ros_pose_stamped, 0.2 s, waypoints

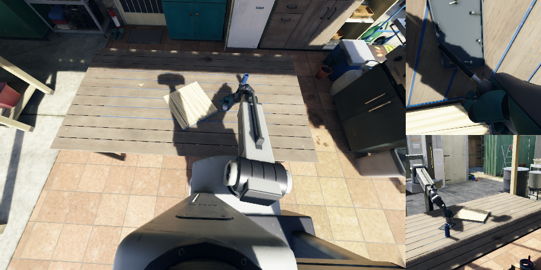R 584 78 65, 26 91 -33, -22 -28 -94, 0, tips 36 64 102, 19 31 74, 5 29 74, -8 26 69, -19 27 70. Base. Camera 10 173 884, 36 1 -93, 3 -100 0
pose: {position: {x: 0.5840, y: 0.0782, z: 0.0649}, orientation: {x: -0.798, y: 0.167, z: -0.040, w: 0.578}}
gripper: {position: 0.0000}
thumb: {thumb_x: 0.0359, thumb_y: 0.0637, thumb_z: 0.1023}
index: {index_x: 0.0192, index_y: 0.0313, index_z: 0.0736}
middle: {middle_x: 0.0052, middle_y: 0.0291, middle_z: 0.0739}
ring: {ring_x: -0.0083, ring_y: 0.0257, ring_z: 0.0693}
little: {little_x: -0.0194, little_y: 0.0272, little_z: 0.0701}
base: {forward: 0.0000, left: 0.0000, turn_left: 0.000}

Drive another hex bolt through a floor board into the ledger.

pose: {position: {x: 0.6035, y: 0.0860, z: 0.0648}, orientation: {x: -0.778, y: 0.233, z: -0.090, w: 0.576}}
thumb: {thumb_x: 0.0342, thumb_y: 0.0656, thumb_z: 0.1013}
index: {index_x: 0.0199, index_y: 0.0303, index_z: 0.0704}
middle: {middle_x: 0.0052, middle_y: 0.0291, middle_z: 0.0738}
ring: {ring_x: -0.0086, ring_y: 0.0287, ring_z: 0.0514}
little: {little_x: -0.0176, little_y: 0.0282, little_z: 0.0461}
base: {forward: 0.0001, left: 0.0001, turn_left: 0.000}
